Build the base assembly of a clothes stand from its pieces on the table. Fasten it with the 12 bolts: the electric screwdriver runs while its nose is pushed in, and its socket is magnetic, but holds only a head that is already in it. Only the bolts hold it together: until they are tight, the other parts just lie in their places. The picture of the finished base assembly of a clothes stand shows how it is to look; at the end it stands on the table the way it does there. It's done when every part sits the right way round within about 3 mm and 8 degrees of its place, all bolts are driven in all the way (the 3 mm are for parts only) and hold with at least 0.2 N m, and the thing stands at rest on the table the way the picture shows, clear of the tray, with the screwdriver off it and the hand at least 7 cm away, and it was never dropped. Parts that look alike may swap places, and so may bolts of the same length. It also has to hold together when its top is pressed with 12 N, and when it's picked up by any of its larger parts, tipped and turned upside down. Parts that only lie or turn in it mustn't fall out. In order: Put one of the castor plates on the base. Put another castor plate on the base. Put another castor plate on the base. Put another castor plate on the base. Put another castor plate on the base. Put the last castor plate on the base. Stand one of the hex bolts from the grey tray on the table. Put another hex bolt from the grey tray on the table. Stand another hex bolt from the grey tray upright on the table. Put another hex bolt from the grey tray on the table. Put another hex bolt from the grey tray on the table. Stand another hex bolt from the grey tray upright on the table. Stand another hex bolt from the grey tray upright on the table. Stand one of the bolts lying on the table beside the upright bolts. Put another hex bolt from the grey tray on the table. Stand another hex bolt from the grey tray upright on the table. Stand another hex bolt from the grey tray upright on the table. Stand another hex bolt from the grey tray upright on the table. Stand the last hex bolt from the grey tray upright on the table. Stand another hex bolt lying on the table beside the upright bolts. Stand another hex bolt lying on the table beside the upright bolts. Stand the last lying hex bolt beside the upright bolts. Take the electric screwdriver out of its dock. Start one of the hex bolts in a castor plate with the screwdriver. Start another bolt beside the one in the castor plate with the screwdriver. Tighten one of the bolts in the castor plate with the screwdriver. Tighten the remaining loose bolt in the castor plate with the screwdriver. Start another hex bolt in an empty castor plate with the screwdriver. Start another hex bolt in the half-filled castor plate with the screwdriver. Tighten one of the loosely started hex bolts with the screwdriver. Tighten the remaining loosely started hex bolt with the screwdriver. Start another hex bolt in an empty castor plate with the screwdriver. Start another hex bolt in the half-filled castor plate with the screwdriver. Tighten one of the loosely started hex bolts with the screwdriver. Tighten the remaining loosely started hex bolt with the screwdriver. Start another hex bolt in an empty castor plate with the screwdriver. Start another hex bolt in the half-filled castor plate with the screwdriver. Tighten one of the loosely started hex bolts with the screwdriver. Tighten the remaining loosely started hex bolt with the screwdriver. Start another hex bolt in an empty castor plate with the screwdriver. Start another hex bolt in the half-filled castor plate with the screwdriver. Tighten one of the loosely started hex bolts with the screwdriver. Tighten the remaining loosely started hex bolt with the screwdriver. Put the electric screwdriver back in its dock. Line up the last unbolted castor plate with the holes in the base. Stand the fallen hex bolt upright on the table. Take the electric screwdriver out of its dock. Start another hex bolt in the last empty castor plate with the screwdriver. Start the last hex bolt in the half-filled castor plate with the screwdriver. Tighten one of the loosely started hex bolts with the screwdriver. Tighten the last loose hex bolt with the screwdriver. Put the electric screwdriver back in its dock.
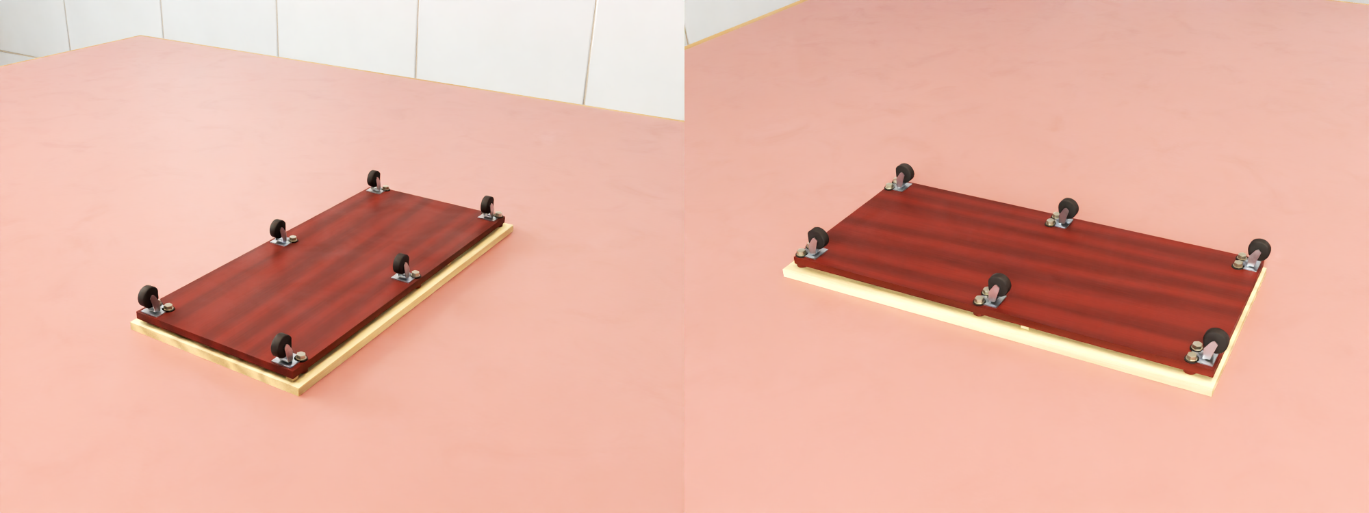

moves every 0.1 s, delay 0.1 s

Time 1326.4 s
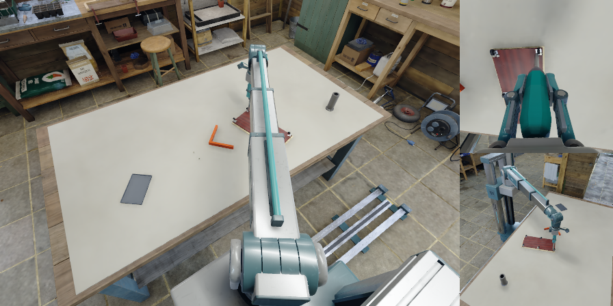C552 R529688496496600503567500574028e530630469

hold
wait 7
R499500500
hold
R498501501
hold
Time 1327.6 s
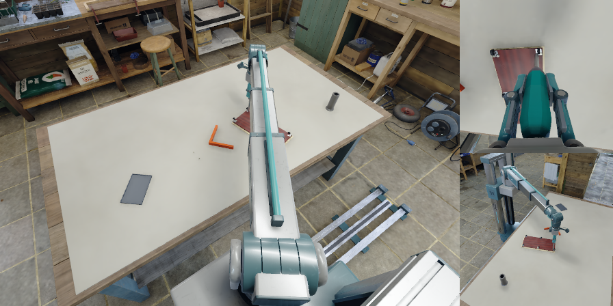C552 R529688496496600503567500574028e530630469

hold
hold
R500500500
hold
hold
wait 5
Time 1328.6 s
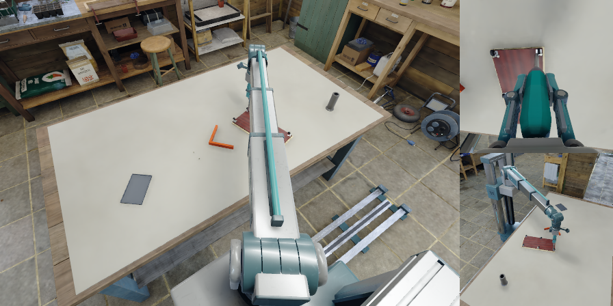C552 R529688496497600503567500574028e530630469

hold
hold
hold
R500502500
R500504500
R500505500
R500507500
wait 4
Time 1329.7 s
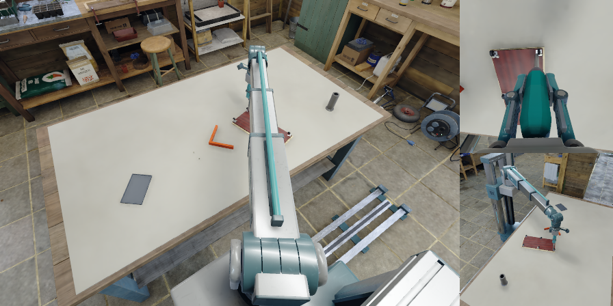C552 R529689496497600504567500574028e530631469

hold
hold
hold
hold
hold
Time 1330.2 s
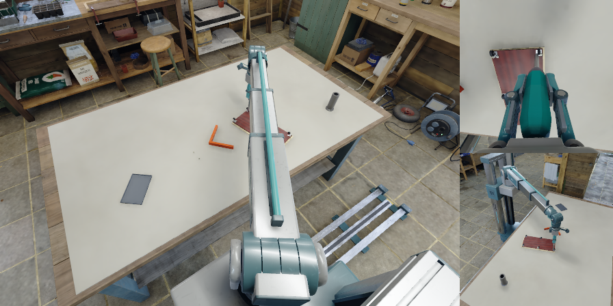C552 R529689496497600504567500574028e530631469

R500503500
R500502500
R501501500
R501499500
R501499499
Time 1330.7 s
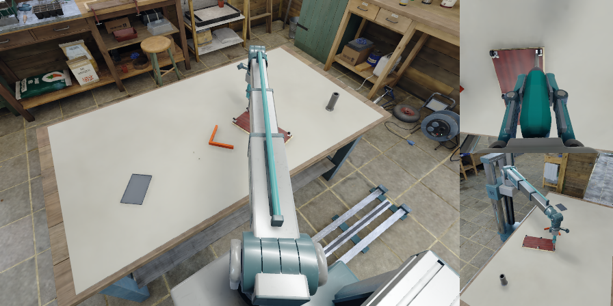C552 R529688496496600504567500574028e530631469

hold
hold
hold
R500500500
hold
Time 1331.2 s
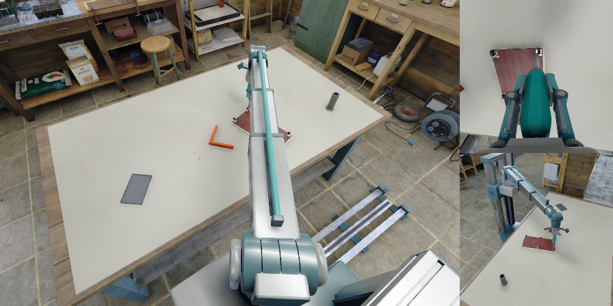C552 R529688496496600504567500574028e530630468

hold
hold
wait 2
R501500500500500501500
R502500499
R502500497502500502500
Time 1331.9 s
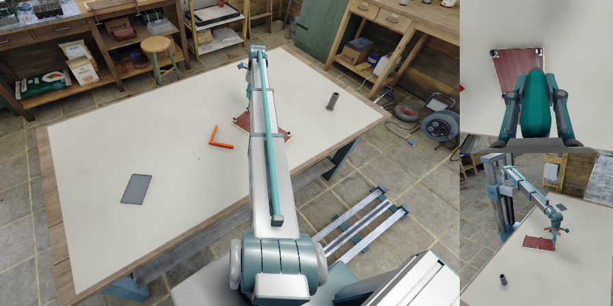C552 R529688496496600504568500574028e530630469

R502500494505500502500
R500501489509500500500
R498502486512500498500
R498502484513500498500
R500503484513500500500
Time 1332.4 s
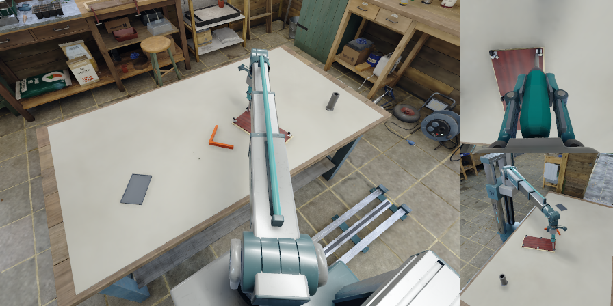C552 R529688493495599514567493573028e531631461

R502504485513500502500
R503504485513500503500
R503505487512500503500
R502505489510500502500
R502504492508500502500
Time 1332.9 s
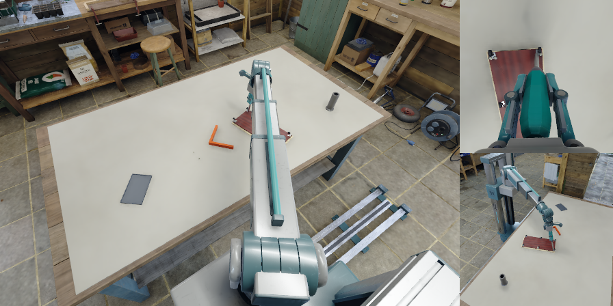C552 R530690487493594532568481571028e532634445

R501503494505500501500
R500501496503500501500
R500500498
R500498499
R500497499
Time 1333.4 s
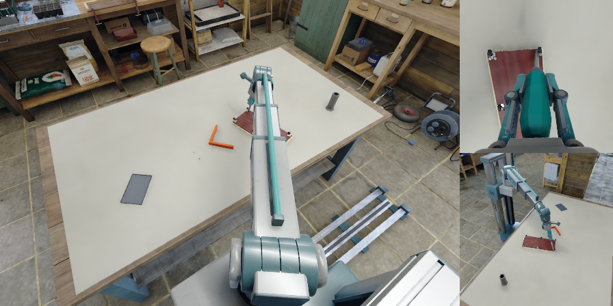C552 R530691485492592538568477569028e533636438

R500496499
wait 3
R500499499
hold
hold
R500498502498500500500
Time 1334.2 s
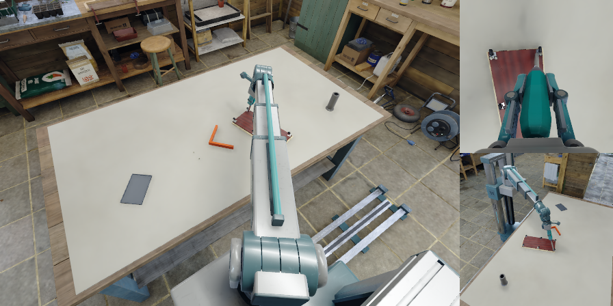C552 R530690484492592538568478570028e534635438

R500495506494500499500
R500492512488500499500
R501489518483500498500
R502489521480499498500
R502491523480499498500
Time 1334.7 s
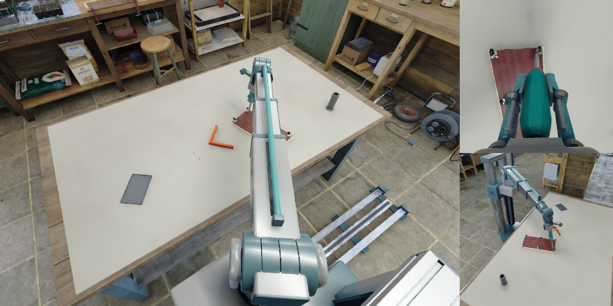C552 R530688488493596526568486572028e533632446

R502493522482500498500
R502496520485500499500
R501499516489500499500
R500501510
R499502506
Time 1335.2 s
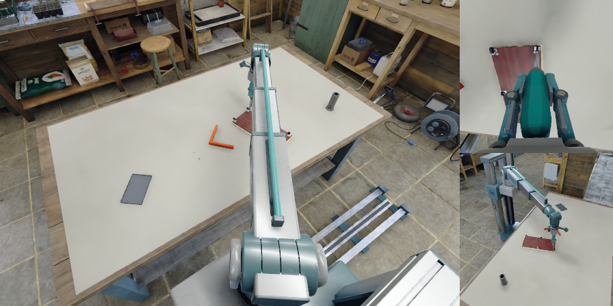C552 R531686496495600504568500574028e533628467

R498502503
R497501503
R497500503
hold
R498499501
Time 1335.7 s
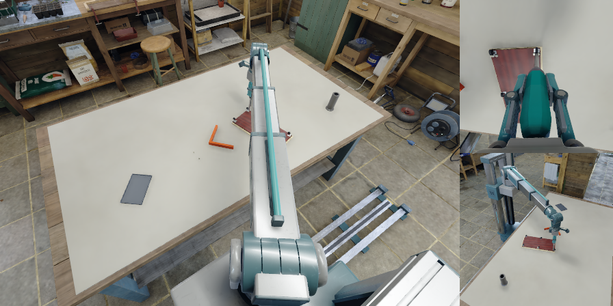C552 R530686498495600503567501574028e532629470

R498499501
hold
R499499500
R501499499
R503499499
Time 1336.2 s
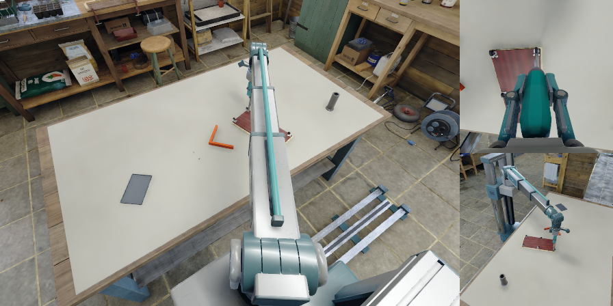C552 R529686498496600503567501574028e531629471

R504498499
R505497500
R504496501
R503497502
hold
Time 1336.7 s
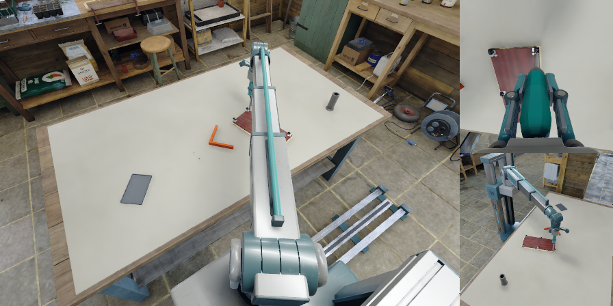C552 R531686498495600503567501574028e533628471

hold
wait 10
R500499501
R500500501499500500500
R500502501
R500504501
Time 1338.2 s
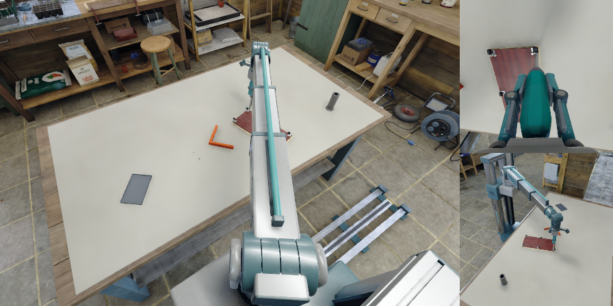C552 R531686499495600503567501574028e533628471

R500505501
R500505501
R500506500
R500507500
R500509500
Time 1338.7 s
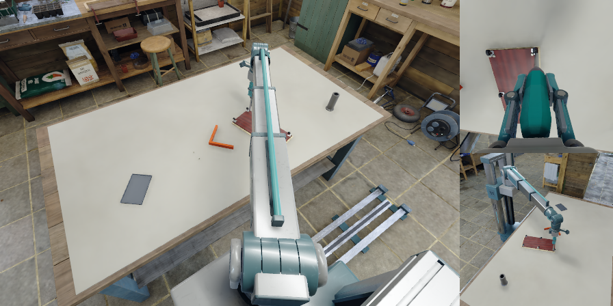C552 R531688499495600502567502574028e533630472

R500511500
hold
hold
hold
hold
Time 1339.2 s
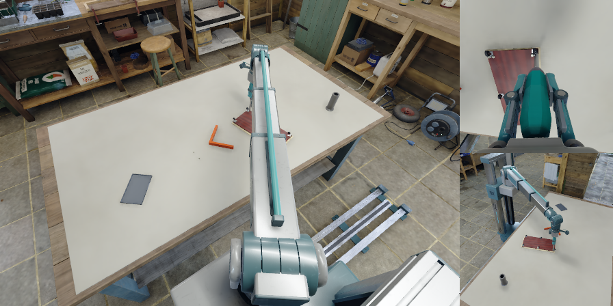C552 R531689499495600502567502574028e533631473

hold
R500505501
hold
hold
hold
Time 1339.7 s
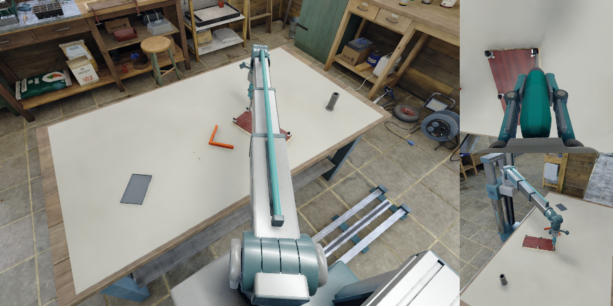C552 R531689499495600502567502574028e533631473

hold
hold
hold
hold
hold
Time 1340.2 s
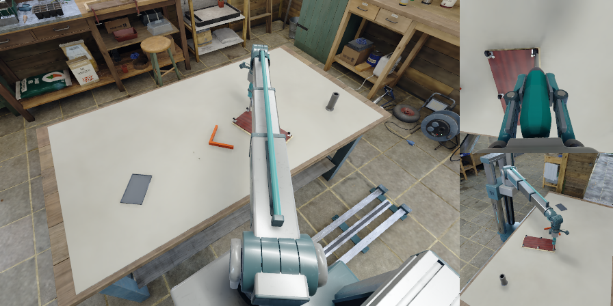C552 R531689499495600502567502574028e533632473

hold
R500504500
hold
hold
hold
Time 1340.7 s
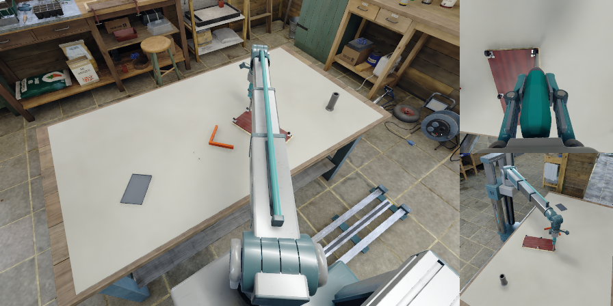C552 R531689499495600502567502574028e533632473

hold
hold
hold
hold
hold
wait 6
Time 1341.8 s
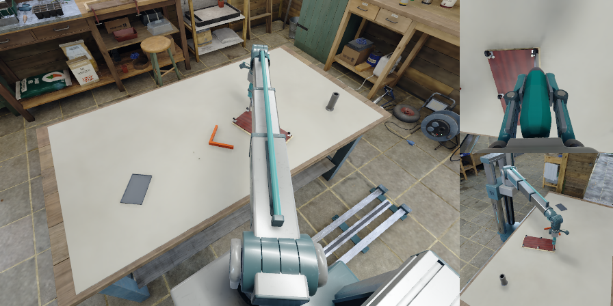C552 R531689499495600502567502574028e533632473

hold
R500505500
R500506500
R500507501
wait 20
R500506500
R500503500
R500500500
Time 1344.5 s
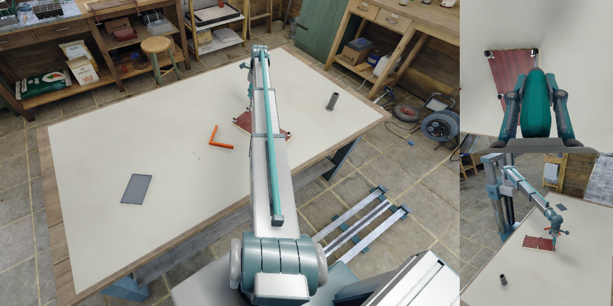C552 R531690499495600502567502574028e533632473

R500498500
R500498500
hold
hold
hold
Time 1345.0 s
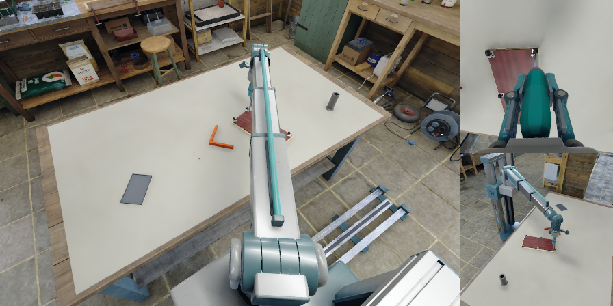C552 R531688499495600502567502574028e533631472

hold
hold
hold
hold
hold
